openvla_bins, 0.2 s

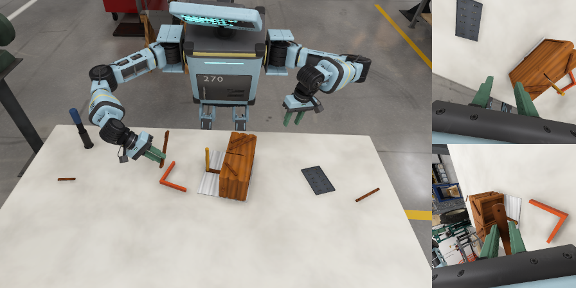R -217 54 1119, 75 49 45, -67 56 49, 19. L 301 -87 1137, -13 69 71, -95 13 -29, 40. Base. Camera 1823, 0 -70 -71

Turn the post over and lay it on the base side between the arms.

151 113 119 139 152 118 35 98 126 115 131 95 160 94 128 128 128
